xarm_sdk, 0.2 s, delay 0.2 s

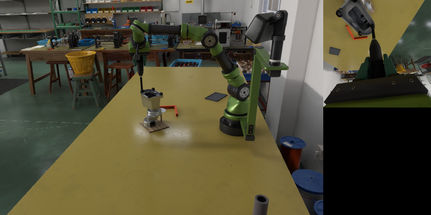R 494 -6 352, 16 -55 -82, 96 28 0, 37. Camera 173 1244 648, 16 -91 -39, -99 -16 -4
arm.set_servo_cartesian([493.5, -5.6, 351.9, 180.0, 34.9, 106.2])
arm.set_gripper_position(333)

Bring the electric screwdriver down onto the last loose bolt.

arm.set_servo_cartesian([493.7, -5.5, 354.8, 180.4, 34.7, 106.4])
arm.set_gripper_position(2)
